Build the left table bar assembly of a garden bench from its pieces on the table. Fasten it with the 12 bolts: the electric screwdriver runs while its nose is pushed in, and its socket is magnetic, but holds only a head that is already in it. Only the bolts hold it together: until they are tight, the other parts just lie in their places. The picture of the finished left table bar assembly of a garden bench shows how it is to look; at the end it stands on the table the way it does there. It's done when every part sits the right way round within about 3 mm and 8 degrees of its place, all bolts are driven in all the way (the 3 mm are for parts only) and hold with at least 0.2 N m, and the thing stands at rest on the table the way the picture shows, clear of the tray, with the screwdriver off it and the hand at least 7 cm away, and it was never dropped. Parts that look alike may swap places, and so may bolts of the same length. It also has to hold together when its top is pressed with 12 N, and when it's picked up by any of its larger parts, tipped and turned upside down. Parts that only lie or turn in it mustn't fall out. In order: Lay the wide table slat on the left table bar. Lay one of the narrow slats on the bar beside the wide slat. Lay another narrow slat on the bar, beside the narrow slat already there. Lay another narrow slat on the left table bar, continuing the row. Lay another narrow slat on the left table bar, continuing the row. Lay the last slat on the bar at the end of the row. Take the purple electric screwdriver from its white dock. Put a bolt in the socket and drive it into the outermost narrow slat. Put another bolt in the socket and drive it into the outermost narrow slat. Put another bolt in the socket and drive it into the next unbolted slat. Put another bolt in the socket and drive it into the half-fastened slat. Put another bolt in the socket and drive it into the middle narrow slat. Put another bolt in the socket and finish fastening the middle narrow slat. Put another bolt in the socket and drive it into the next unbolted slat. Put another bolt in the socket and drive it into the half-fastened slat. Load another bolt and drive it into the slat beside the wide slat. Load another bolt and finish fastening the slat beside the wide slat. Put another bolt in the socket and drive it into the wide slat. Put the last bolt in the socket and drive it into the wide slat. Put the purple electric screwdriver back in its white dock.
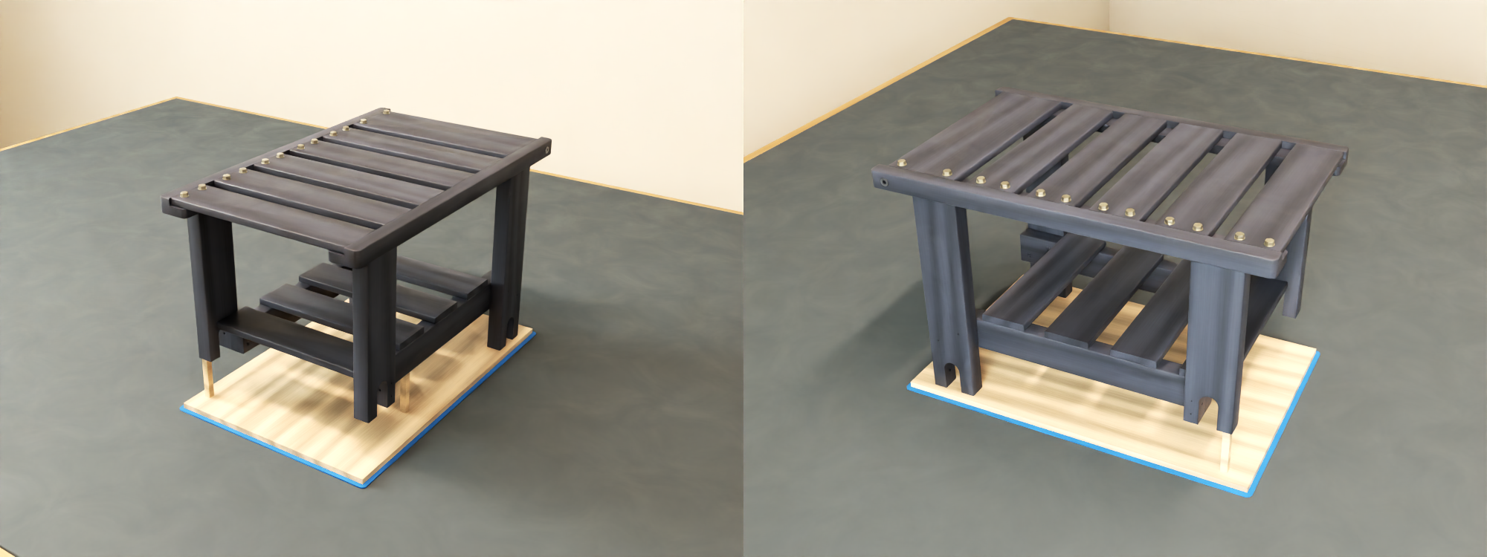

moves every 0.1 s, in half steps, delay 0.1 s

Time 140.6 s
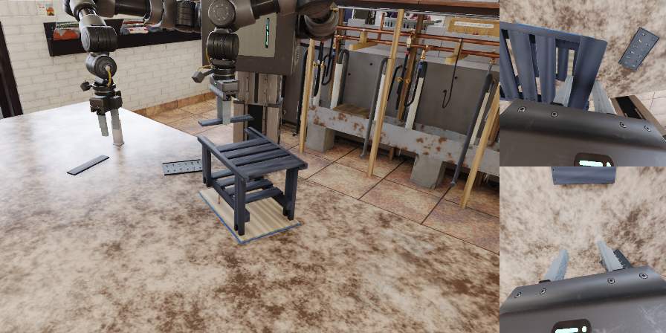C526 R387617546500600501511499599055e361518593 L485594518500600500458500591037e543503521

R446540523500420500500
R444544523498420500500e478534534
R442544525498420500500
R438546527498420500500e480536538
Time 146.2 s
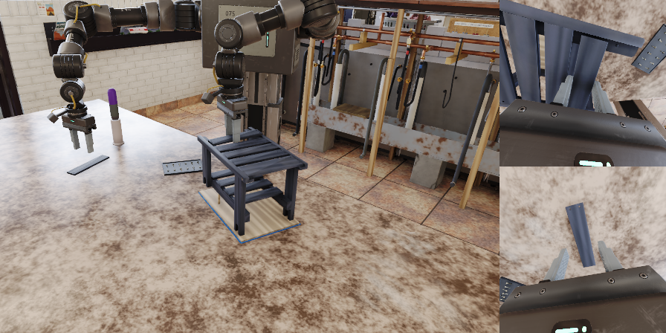C526 R358639559500600501410500543055e353533609 L492605513504600502453500588037e545510518

L496504498
L496502498
L494502498
L494502498498500502500
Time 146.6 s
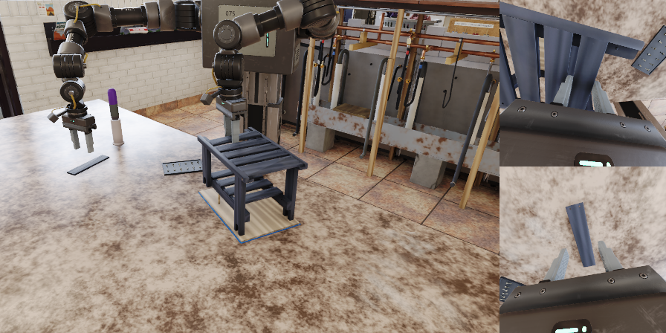C526 R358638559500600500410500543055e353533609 L492606512504600503452500588037e544511518

L494502500496500504500
L496502498496500506500
L496502500496500508500
L498502498
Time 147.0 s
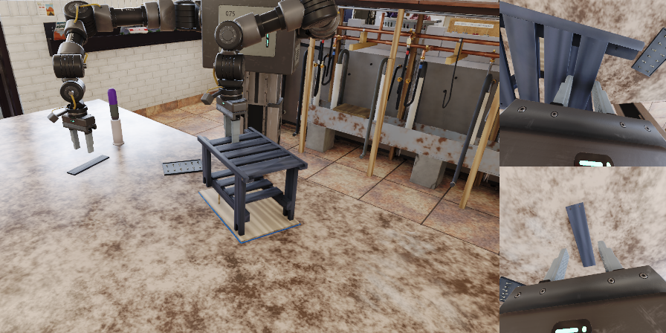C526 R358638559500600501410500543055e353533609 L492606512502600500452501588037e545511518

L500502498
L502502496500500502500
L502502496
L502502494
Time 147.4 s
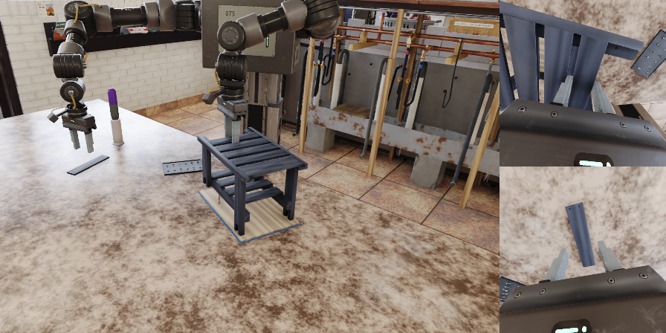C526 R358639560500600500410500543055e353533609 L492606512500600500452500588037e547512517

L504502494
L502502496
L500504500498502500514
L500504502498500500503
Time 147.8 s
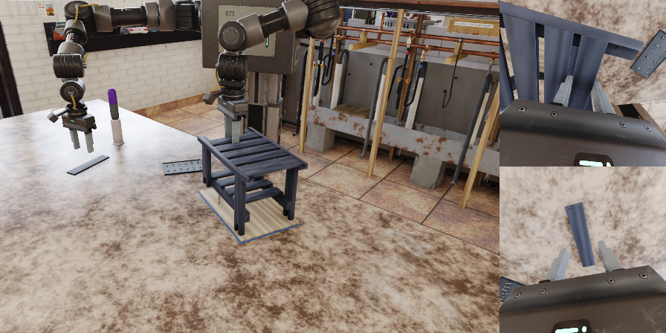C526 R358638560500600500410500543055e353533609 L492606512500600500452500588037e548512517

hold
hold
hold
hold
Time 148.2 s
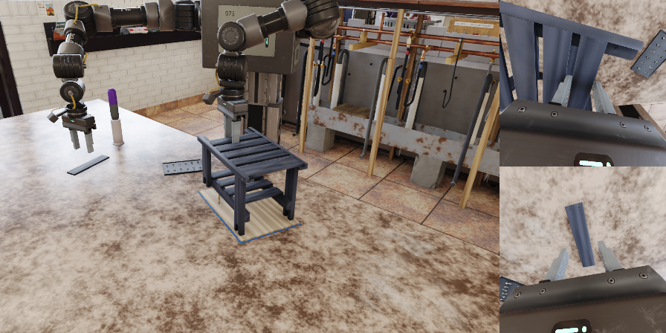C526 R358639559500600501410500543055e353533609 L492607512500600500452500588039e548512517

hold
hold
hold
hold
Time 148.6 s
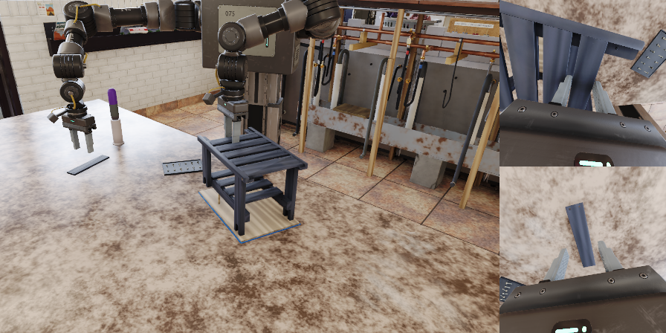C526 R358639559500600500410500543055e353533609 L492607513500600500452500588040e548512517

hold
hold
hold
hold
hold
hold
L500500500
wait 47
R498500506 L504500502
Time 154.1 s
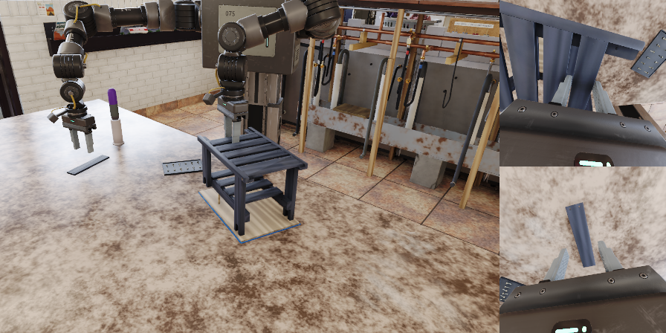C526 R358639559500600501410500543055e353533609 L492607512500600500452500588040e548512517

R494500514 L508498504
R488500528500504500500 L516496510
R480500542500508500500 L524494514
R478498544500510500500 L530494518
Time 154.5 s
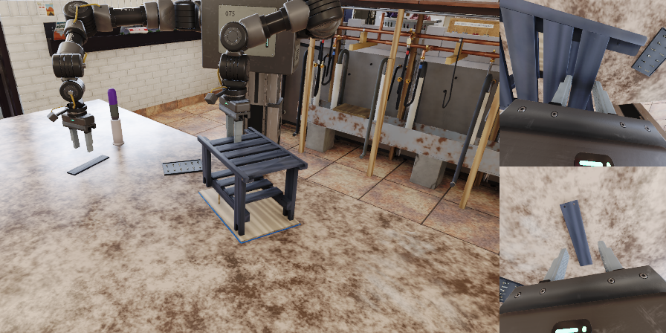C526 R356639564500600501411500546055e351533613 L494606514500600500452500588040e550511517

R482498536500508500500 L534492520
R490498522 L532488518
R496500510 L528482516
L518474508
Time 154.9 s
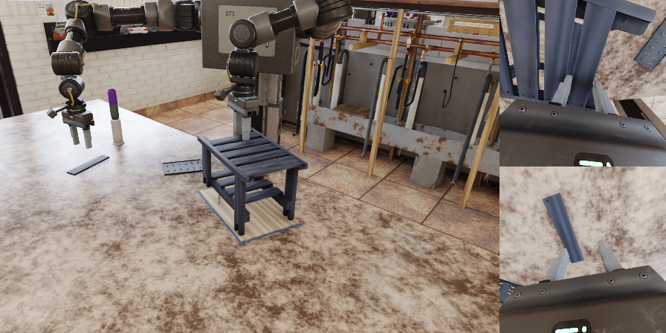C526 R353638569500600500413500549055e350533619 L500604518500600499452500588040e556509516

L510466500
L506454484
L506436462
L509420440500500500530
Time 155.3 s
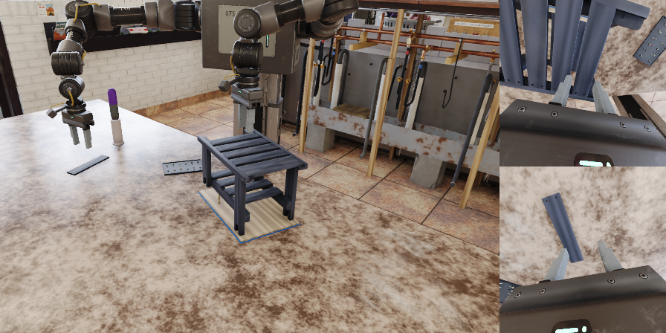C526 R353639569500600501413500549055e350533619 L502595515500600499452500588040e559503517

L509416428502498500500e506442520
L509420422e494432526
L511420420500498500500
L511422420498498500500
